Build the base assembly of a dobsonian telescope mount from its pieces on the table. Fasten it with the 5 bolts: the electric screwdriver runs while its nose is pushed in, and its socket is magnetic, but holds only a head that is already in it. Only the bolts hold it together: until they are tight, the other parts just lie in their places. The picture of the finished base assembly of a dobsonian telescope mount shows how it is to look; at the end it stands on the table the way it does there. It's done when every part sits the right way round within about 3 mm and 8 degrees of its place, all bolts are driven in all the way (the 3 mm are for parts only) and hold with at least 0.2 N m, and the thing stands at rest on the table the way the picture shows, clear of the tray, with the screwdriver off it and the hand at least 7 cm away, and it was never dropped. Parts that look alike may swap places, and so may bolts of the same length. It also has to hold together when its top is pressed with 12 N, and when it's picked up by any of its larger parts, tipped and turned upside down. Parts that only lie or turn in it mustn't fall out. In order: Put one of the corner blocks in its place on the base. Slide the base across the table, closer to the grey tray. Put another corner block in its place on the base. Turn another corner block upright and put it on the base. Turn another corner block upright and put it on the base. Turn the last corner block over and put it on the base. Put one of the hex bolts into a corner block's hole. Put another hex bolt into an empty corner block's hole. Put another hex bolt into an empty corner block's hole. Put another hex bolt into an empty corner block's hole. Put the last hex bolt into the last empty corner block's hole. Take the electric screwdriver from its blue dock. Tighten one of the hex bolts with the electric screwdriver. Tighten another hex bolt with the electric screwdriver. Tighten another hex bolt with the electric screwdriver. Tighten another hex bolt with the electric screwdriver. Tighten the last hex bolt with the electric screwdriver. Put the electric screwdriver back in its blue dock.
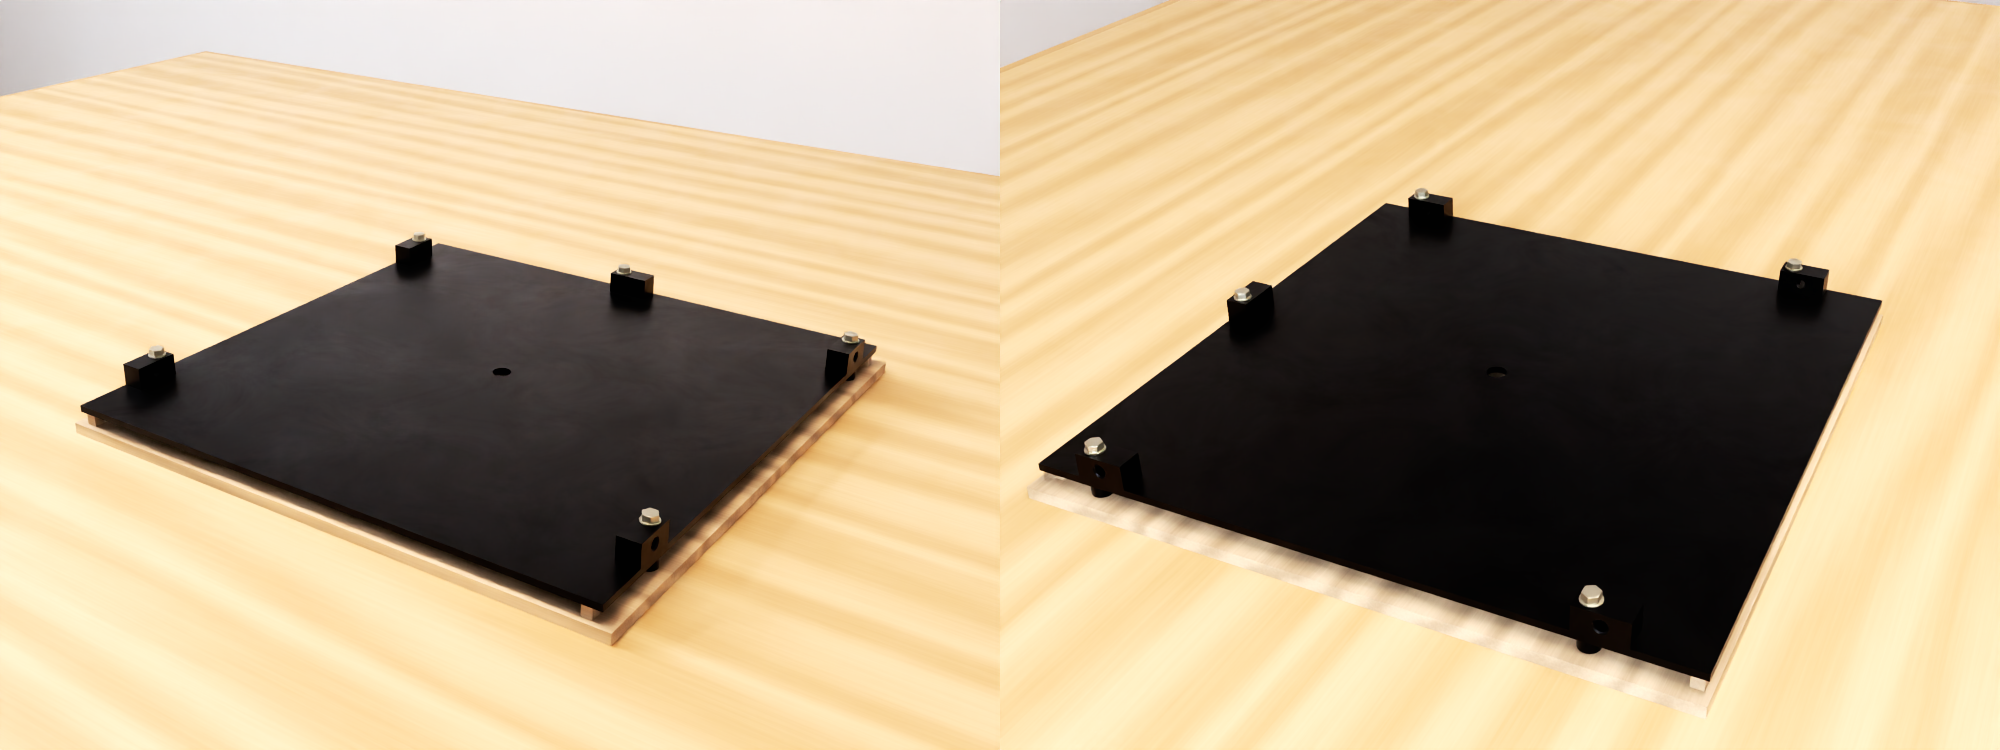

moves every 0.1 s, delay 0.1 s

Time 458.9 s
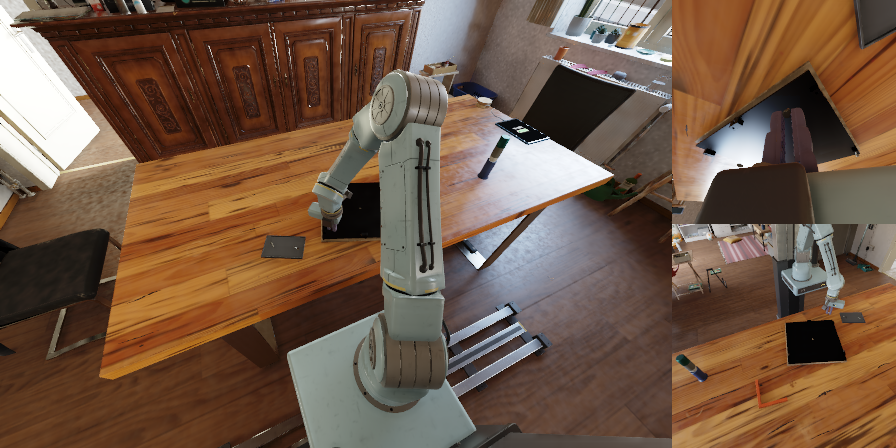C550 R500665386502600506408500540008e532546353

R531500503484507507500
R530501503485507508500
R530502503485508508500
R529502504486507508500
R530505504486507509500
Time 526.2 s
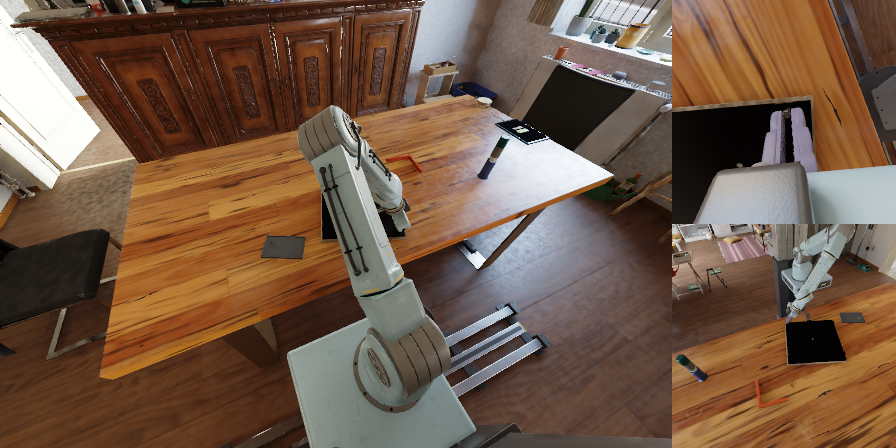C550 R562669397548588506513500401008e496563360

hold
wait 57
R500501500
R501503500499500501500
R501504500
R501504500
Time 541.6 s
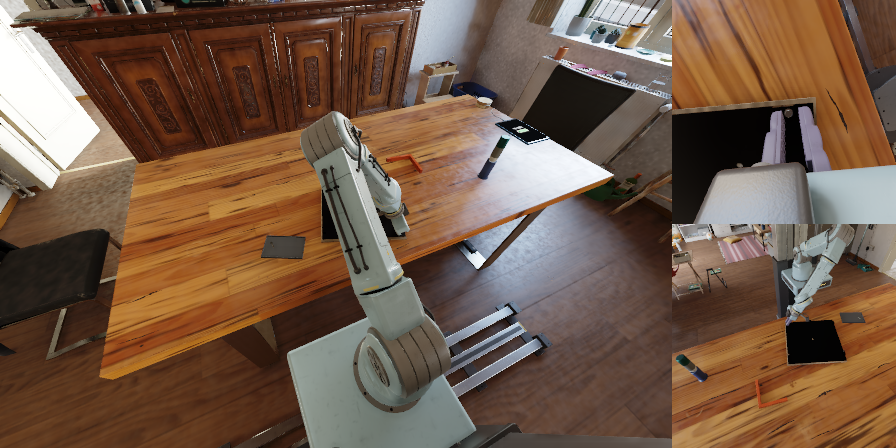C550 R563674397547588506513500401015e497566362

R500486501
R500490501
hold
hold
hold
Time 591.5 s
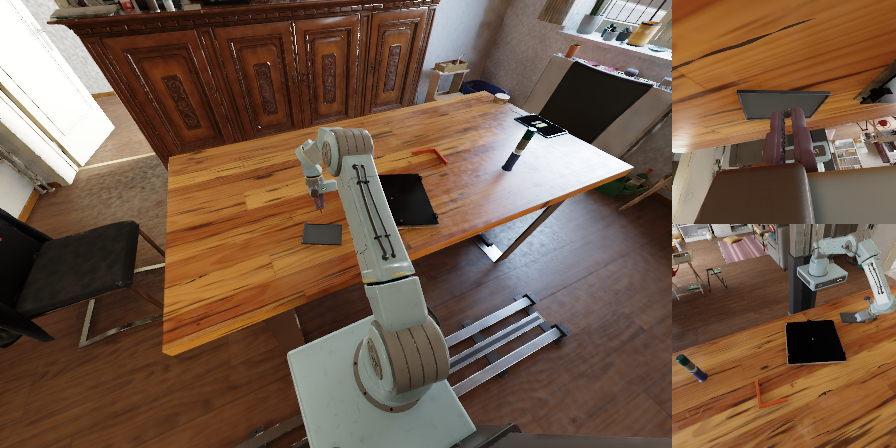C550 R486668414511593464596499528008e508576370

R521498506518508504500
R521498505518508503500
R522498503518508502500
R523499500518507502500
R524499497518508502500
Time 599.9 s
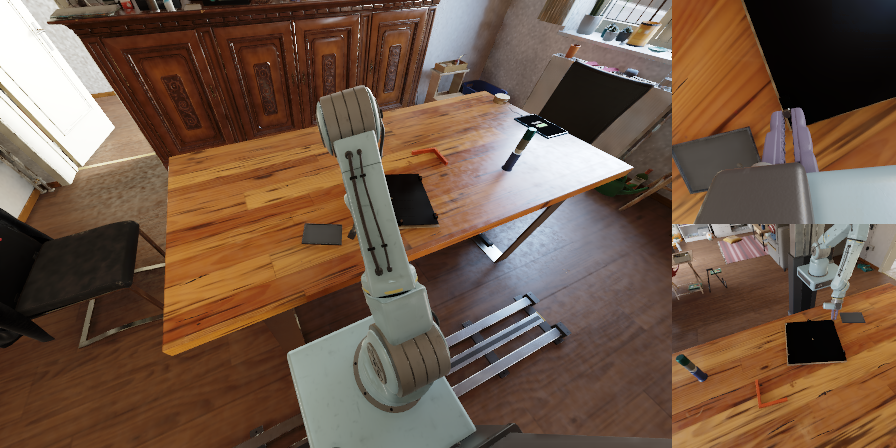C550 R523671407508587548599498487008e505551354

R500504499
R500500500500500500500
R500500500499500500500
hold
hold
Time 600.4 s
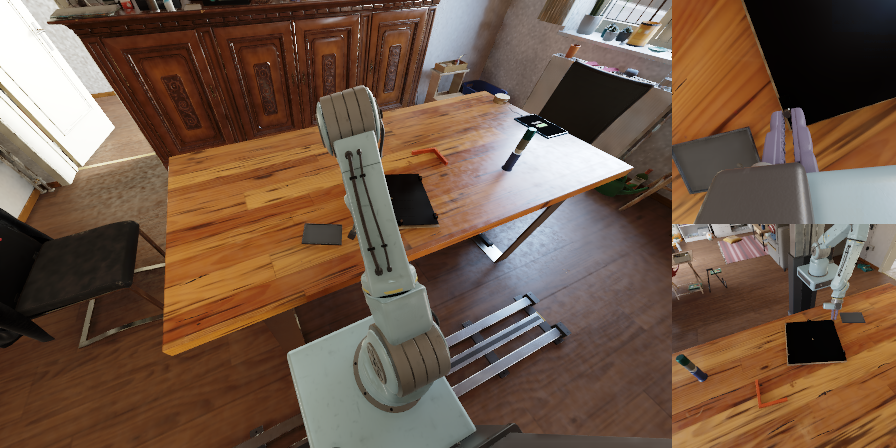C550 R523671407508587548599498487008e505551354

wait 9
R501500499499501500500
hold
hold
hold
R500501500
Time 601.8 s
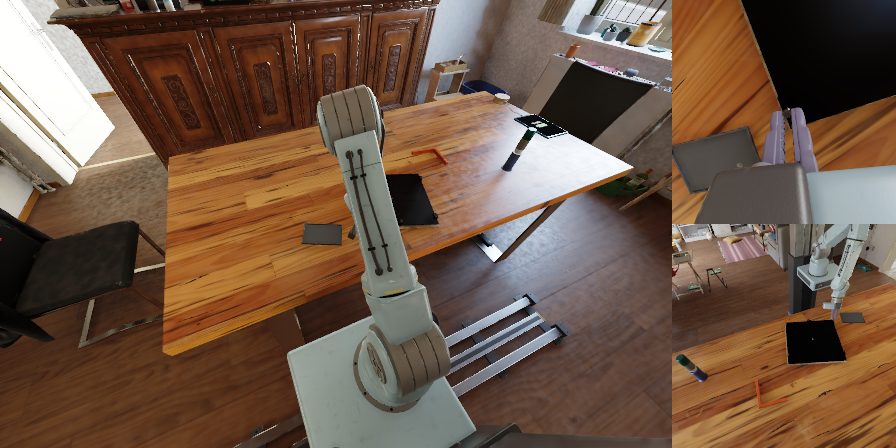C550 R523671407508588547599498486008e506551354

hold
R500502500
R500503500
R500504499
R500505499
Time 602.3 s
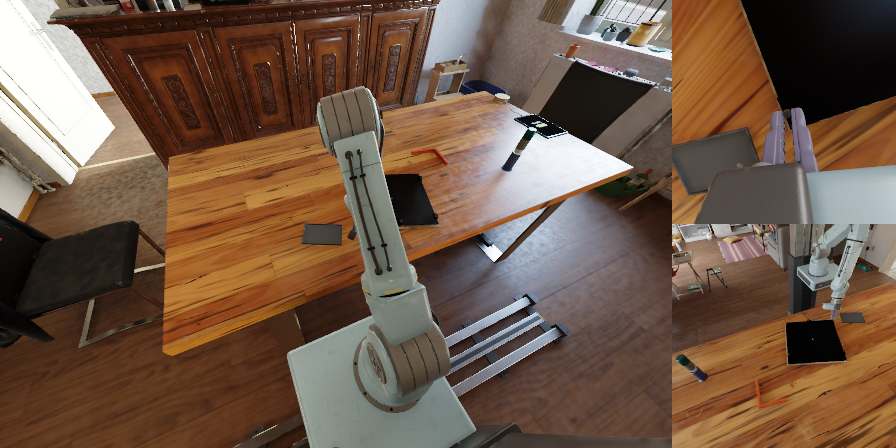C550 R523672407508588547599498486008e506552355

R500505499
R500506499
R500505499
R501504500
hold
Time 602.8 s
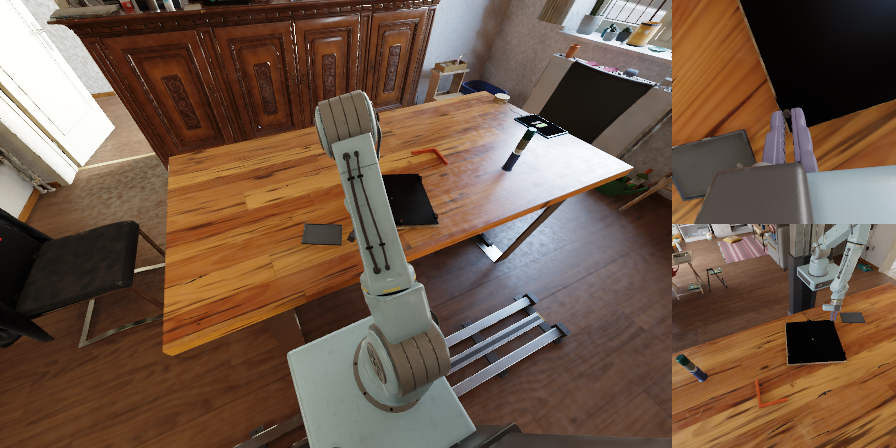C550 R523675407508588548599498486008e505554356

R500500500500500500500
hold
hold
hold
hold
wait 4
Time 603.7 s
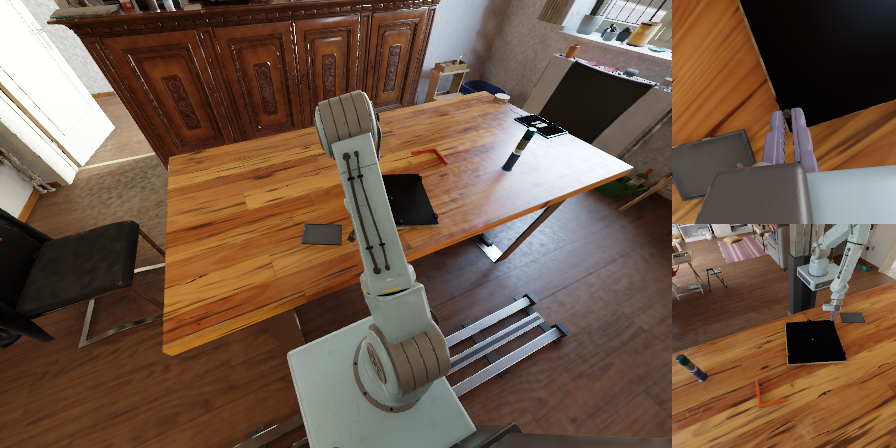C550 R523675407508588548599498486008e505554356

hold
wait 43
R499500499499501499500
hold
R499499500500500500500
R500500500
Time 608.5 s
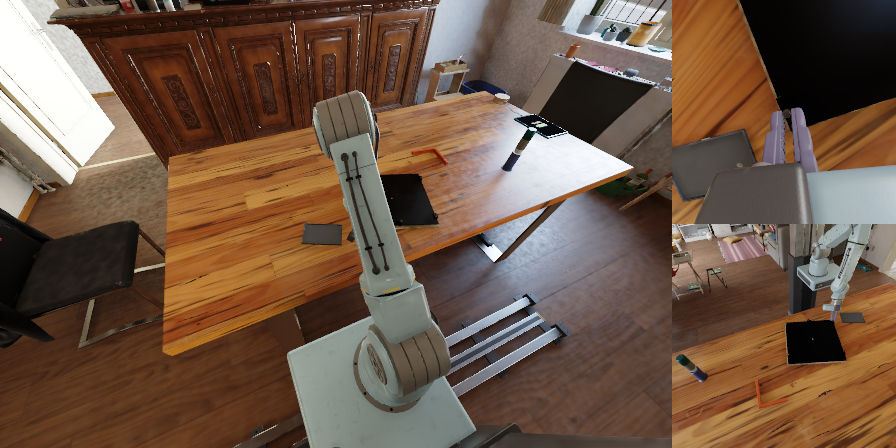C550 R523675406509588547599497486008e504554356

R500502500
R500503500
hold
hold
hold
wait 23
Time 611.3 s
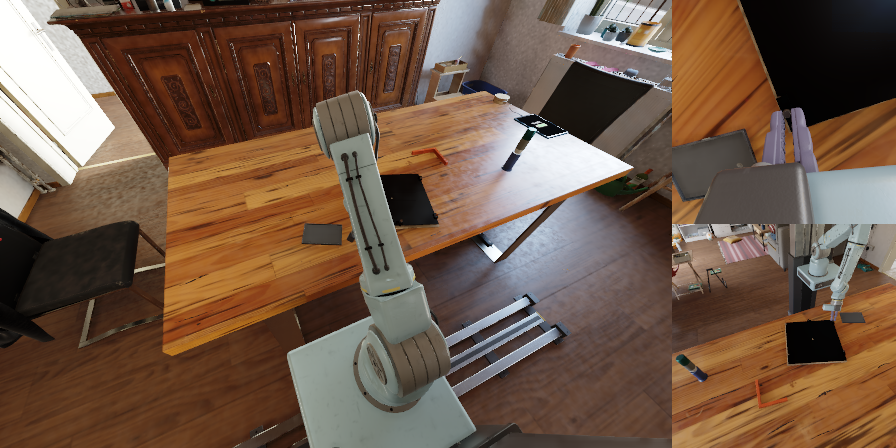C550 R523675407509588547599498486008e504554356

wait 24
R500502500
R500501500
R500500500499500500514
R500499500500500500504
hold
R499500500500500500500
R499500500500500500503
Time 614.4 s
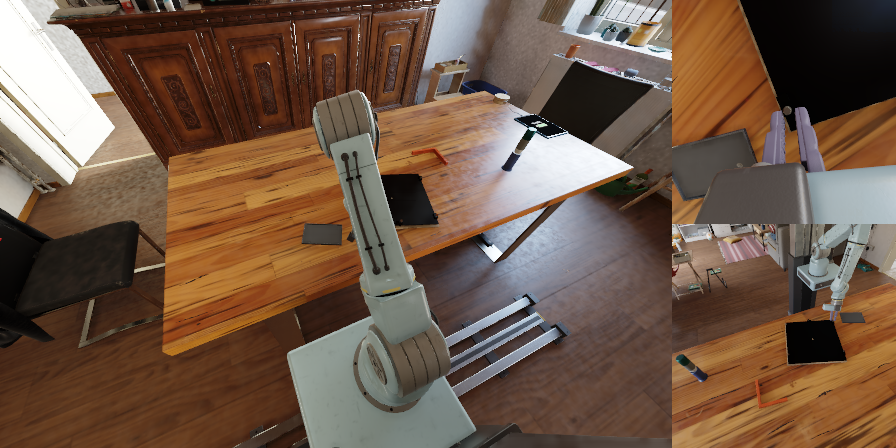C550 R523674406509588547599498486012e504554356

hold
R499497501
R498493501
R498489500
R499486500
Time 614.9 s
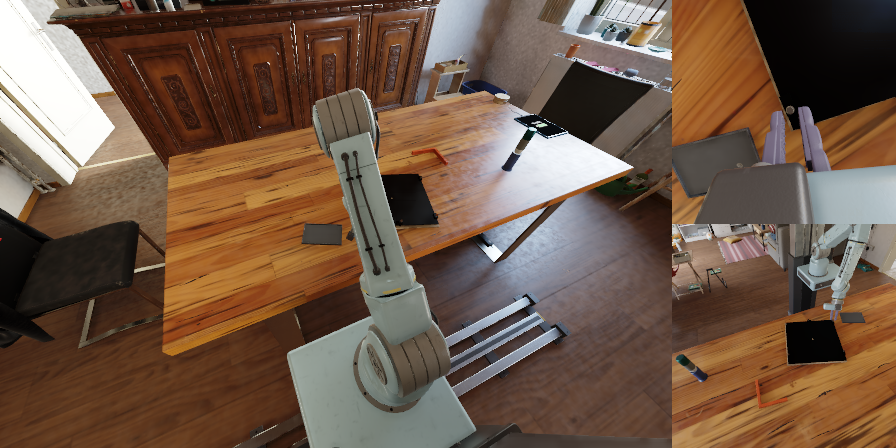C550 R522672407509588547599498486015e504553355

R500486500
R500492500
hold
hold
hold
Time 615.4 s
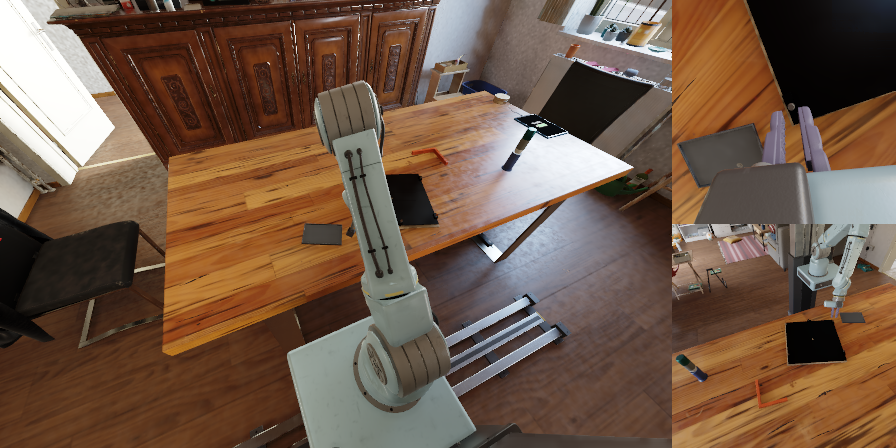C550 R522668407509588547599498486015e505549352

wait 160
R500497500
R501492500
R501488500
R500485500
R500487500
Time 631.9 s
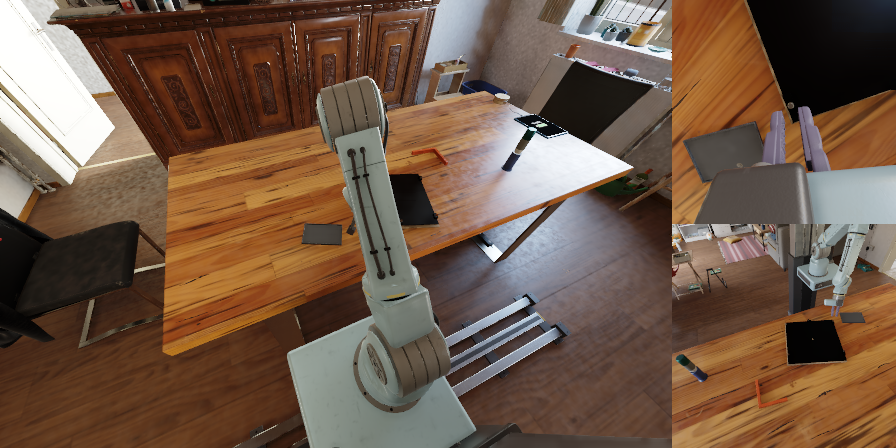C550 R522664407509588547599498486015e506546350

hold
hold
hold
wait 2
B500497500
B500491500
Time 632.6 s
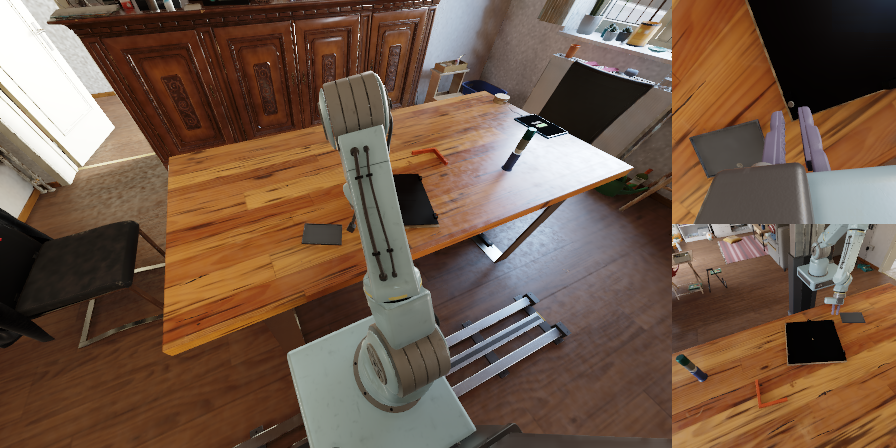C550 R522662407509588547599498486015e507544347

B500483500
B500476500
B500469500
B500462500
B500455500
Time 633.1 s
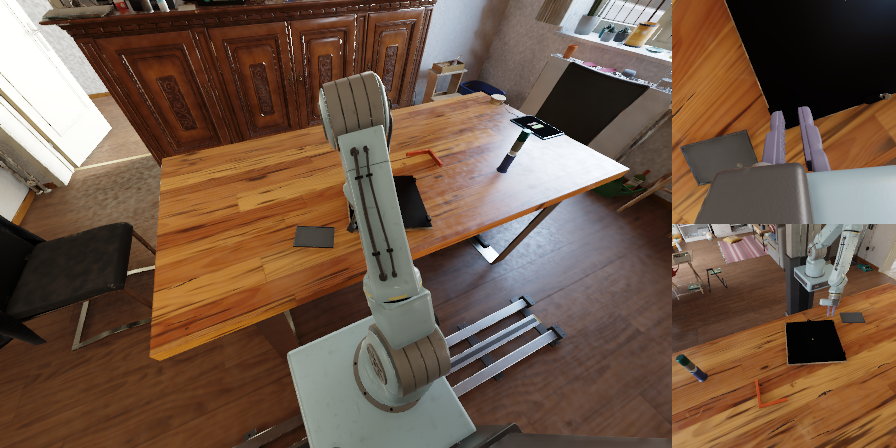C550 R522662407509588547599498486015e509544348

B500450499
B500445499
B500440500
B500438500
B500434500
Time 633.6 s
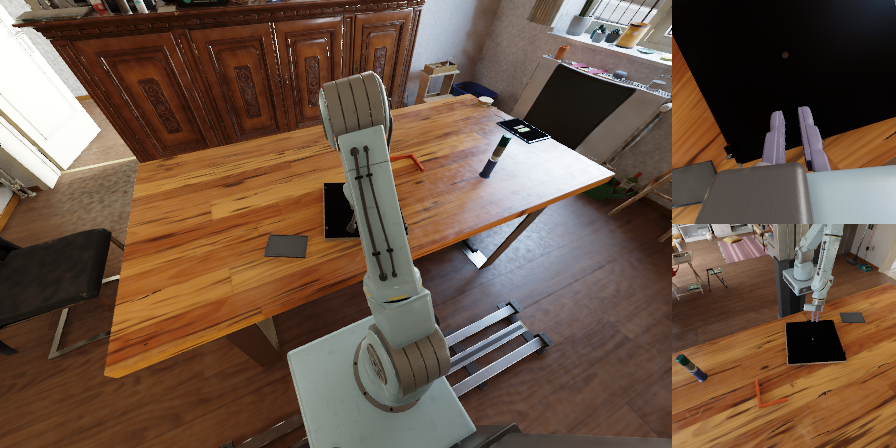C550 R522662407509588547599498486015e507544348

B500432499
B500431499
B501430500
B501431500
B500432500
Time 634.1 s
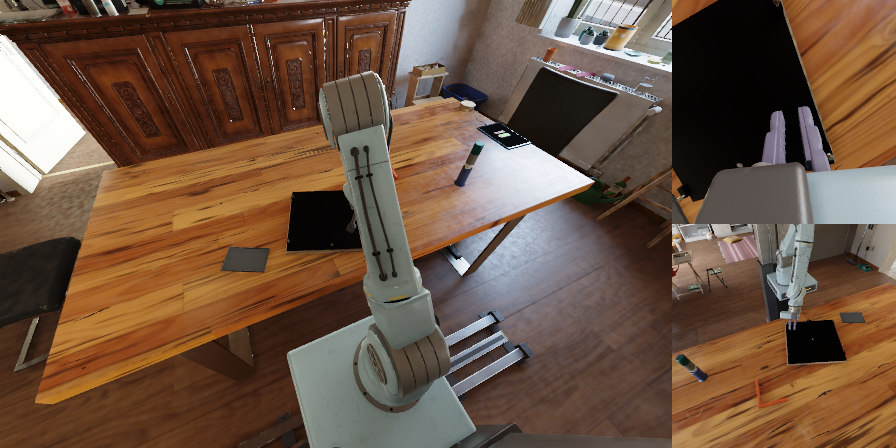C550 R522662407509588547599498486015e507544348

B500435500
B500436500
B500440499
B501445499
B501449500
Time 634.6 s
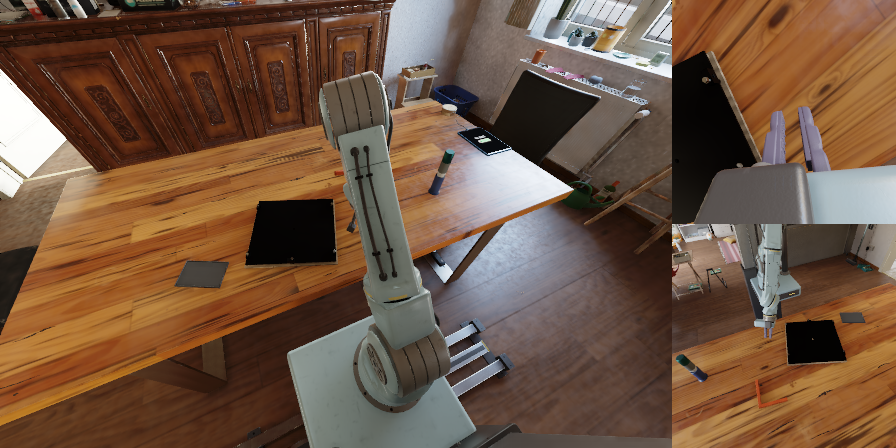C550 R522662407509588547599498486015e507544348

B500454500
B500461500
B500468500
B500475500
B500482500
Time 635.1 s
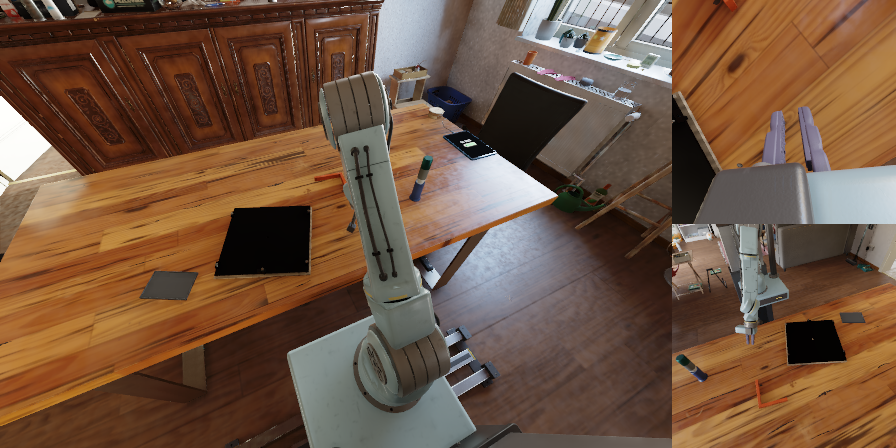C550 R522662407509588547599498486015e507544347

B500489500
hold
hold
hold
hold
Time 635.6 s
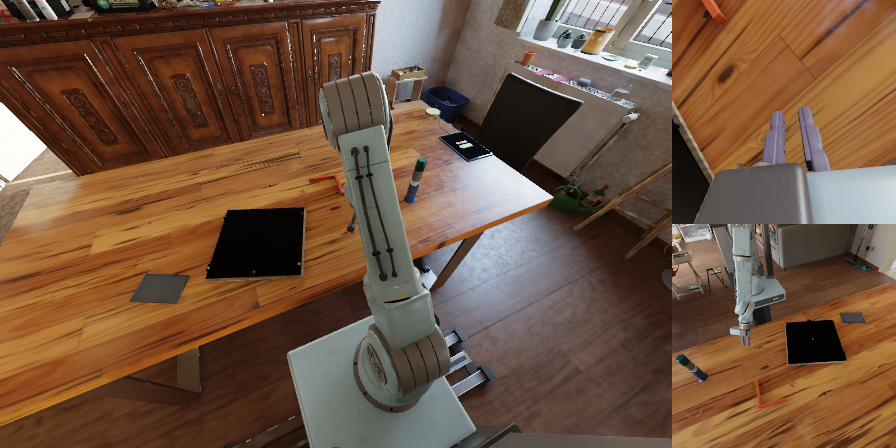C550 R522662407509588547599498486015e507544348

hold
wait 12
R500496500
R500488501
R503477502499500500500
R507465504498499500500
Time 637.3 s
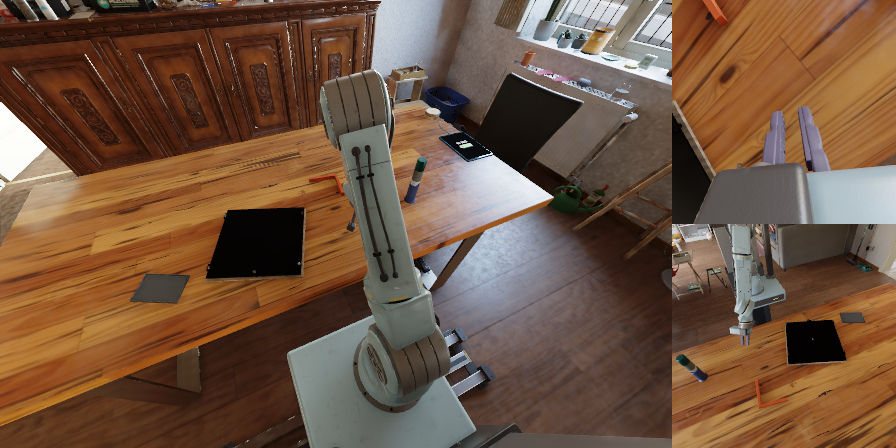C550 R522659407509588547599498486015e508542346

R513458507497498501500
R519458511495497501500
R525460515494496501535e546486486
R529464519492496501500
R531469521491495501500
